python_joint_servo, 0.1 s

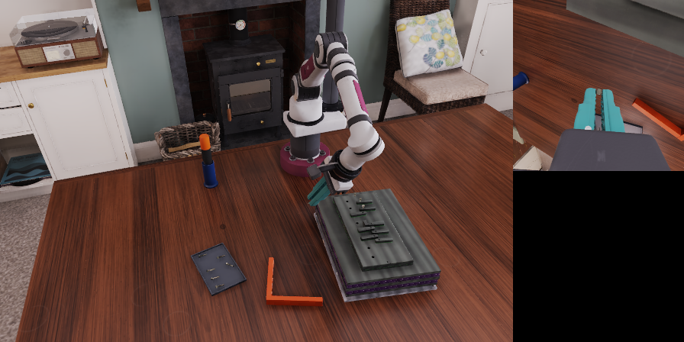R joints 6 43 76 -51 104 -127, 382 -116 930, -42 -28 -86, 90 1 -44, 6. Camera 1127 -416 1604, -79 17 -59, 25 97 -5
arm.servo_j([0.098, 0.751, 1.322, -0.894, 1.807, -2.214])
arm.gripper.move(0.006)

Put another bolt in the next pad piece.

arm.servo_j([0.118, 0.689, 1.385, -0.588, 1.695, -2.360])
arm.gripper.move(0.000)
